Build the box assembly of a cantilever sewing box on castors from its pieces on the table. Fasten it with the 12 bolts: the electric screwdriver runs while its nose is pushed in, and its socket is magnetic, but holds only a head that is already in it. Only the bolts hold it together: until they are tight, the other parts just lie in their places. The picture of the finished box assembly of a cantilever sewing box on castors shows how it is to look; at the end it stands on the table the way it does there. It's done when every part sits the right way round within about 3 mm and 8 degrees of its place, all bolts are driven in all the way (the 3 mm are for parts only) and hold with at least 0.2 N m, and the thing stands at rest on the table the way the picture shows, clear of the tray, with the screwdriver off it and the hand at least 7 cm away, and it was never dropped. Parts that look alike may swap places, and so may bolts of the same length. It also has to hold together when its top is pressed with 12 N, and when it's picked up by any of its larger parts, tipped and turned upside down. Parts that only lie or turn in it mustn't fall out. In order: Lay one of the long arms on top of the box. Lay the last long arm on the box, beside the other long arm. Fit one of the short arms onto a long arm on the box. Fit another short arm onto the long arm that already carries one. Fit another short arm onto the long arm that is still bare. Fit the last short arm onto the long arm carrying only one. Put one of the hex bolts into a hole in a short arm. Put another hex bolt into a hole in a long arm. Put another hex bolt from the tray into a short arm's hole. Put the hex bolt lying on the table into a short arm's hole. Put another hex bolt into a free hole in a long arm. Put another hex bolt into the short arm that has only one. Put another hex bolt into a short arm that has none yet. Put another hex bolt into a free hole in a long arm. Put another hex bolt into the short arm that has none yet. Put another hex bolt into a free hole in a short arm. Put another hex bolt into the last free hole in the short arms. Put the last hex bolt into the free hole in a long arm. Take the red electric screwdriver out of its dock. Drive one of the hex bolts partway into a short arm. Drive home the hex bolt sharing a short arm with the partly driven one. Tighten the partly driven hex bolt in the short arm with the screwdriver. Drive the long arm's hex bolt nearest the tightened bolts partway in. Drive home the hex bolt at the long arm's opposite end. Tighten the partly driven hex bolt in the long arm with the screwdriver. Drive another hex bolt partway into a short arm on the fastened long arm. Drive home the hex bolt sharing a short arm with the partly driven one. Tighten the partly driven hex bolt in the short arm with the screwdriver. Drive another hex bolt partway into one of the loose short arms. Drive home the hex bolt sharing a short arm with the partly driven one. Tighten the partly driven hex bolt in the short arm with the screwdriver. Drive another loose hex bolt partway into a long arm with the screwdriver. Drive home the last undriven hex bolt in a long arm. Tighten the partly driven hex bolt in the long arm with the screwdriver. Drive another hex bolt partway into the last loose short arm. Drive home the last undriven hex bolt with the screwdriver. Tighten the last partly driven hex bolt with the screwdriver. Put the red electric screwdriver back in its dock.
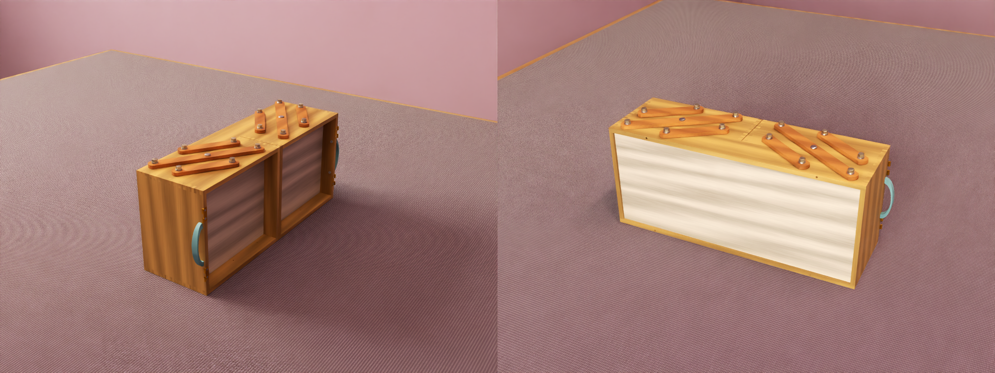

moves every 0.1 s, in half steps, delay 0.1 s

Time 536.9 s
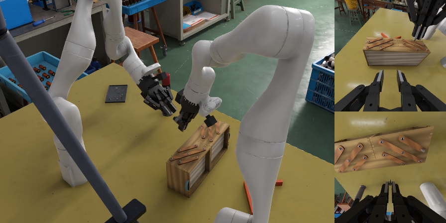C537 R504684478476595521433500426006e549567401 L493693518560557444441485421030e445579526

R465516421497500500500 L446522577499490534500
R469514439 L445522576500488536500
R479514459499500502500 L442522579501486538500
R487514477 L439520579501486538500
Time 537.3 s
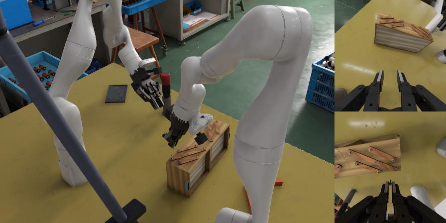C537 R497687463476595520433499426006e544563392 L481698534549570448454471416030e446580527

R496510492 L439520579502486537500
R498506499 L439522579503484535500
L441522578505484536500
L439524579506482535500e528528516
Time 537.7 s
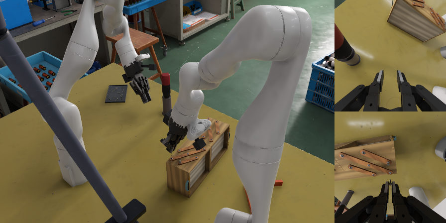C537 R496689461475595520433498426006e543563392 L468702551535582454472462412030e448583530

L441522581507482533500
L440524582509480534500
L442522579509480534500
L444522580510480533500
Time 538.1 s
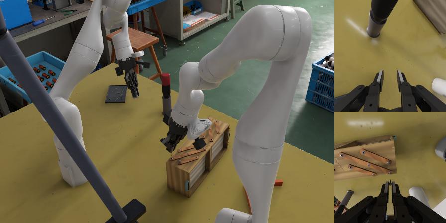C537 R496689461475595520433498426006e543563392 L455707568519591462495463407030e453589535

L445520582511480531500
L444520583514480531500
L444520583514480531500
L447518580514480528500
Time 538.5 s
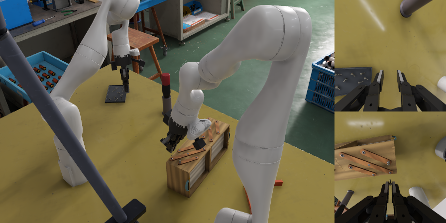C537 R496689461475595520433498426006e543563392 L443711585503596471516471406030e457597540

L445518576515480527500
L439518577518480526500
L441522578518480526500
L444524573517480523500
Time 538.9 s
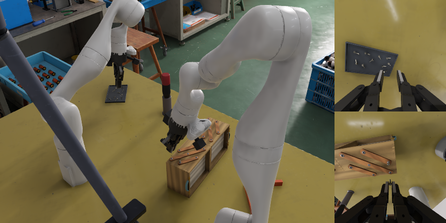C537 R496689461475595520433498426006e543563392 L431714602488597481534486407030e460606546

L453528562516482522500
L465528549512488517500e515546519
L480532530508492509500
L489524514505496504500
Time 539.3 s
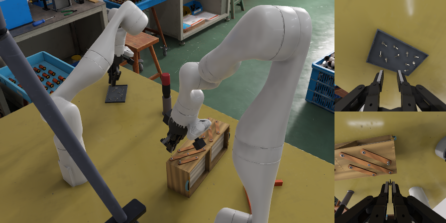C537 R496689461475595520433498426006e543563392 L422720613476596488546500411030e462617552

L495516504
L500508500
hold
hold
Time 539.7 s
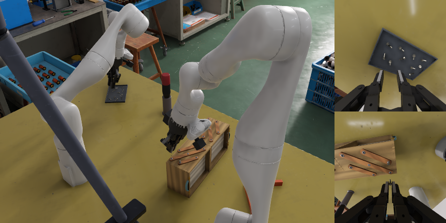C537 R496689461475595520433498426006e543563392 L421723615476596489547502412030e462620553

hold
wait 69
L500500500500500500481
hold
hold
